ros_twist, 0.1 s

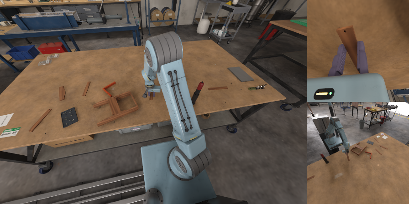R 534 92 81, 0 0 -100, 31 95 0, 25. Base. Camera 13 170 676, 60 -12 -79, -20 -98 0

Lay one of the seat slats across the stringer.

twist: {linear: {x: -0.057, y: 0.197, z: 0.034}, angular: {x: 0.00, y: -0.01, z: 0.94}}
gripper: {position: 0.016}
cmd_vel: {linear: {x: 0.000, y: 0.000}, angular: {z: 0.00}}
